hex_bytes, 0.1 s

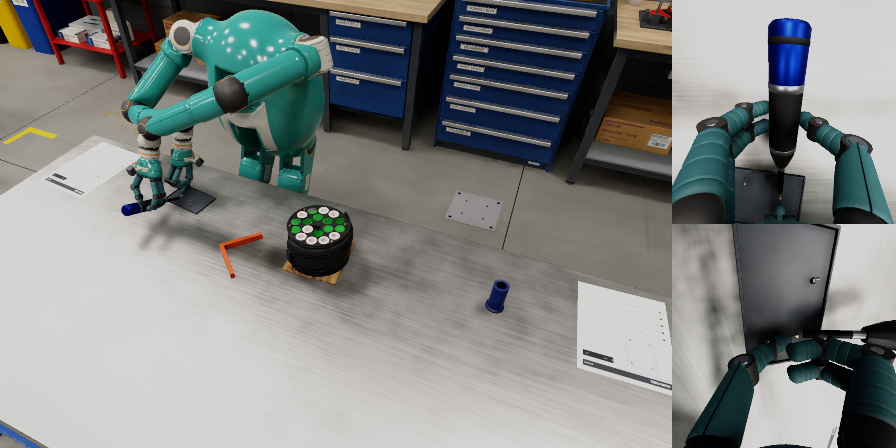R -526 985 1266, -14 95 -29, -41 -32 -85, 0, tips 0 0 146, 12 11 108, -12 11 109. L -593 931 1126, -19 90 -39, -90 0 44, 28, tips 0 23 145, 12 -22 146, -12 -22 146. Base. Camera 1007, 0 67 74, 100 1 0

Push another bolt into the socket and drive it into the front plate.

800800800800800800FFF800800800800800800800800800800800800800800800E54800800800800800800800800800800800800
